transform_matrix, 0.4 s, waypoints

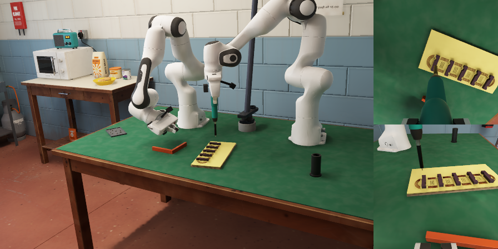R 387 -234 90, -13 90 -41, 99 13 -3, 10. L 317 -27 253, 1 0 -100, 83 56 0, 34. Camera 1935 900 729, -79 -54 -30, -54 84 -7
right matrix: -0.028 0.991 -0.129 0.387 0.411 0.129 0.902 -0.234 0.911 -0.028 -0.411 0.090; gripper: 0.010
left matrix: -0.556 0.831 0.005 0.317 0.831 0.556 -0.002 -0.027 -0.005 0.003 -1.000 0.253; gripper: 0.034

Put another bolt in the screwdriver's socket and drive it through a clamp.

right matrix: -0.030 0.994 -0.108 0.383 0.656 0.101 0.748 -0.330 0.754 -0.048 -0.655 0.086
left matrix: -0.552 0.834 0.004 0.307 0.834 0.552 0.003 -0.021 0.000 0.005 -1.000 0.218; gripper: 0.001
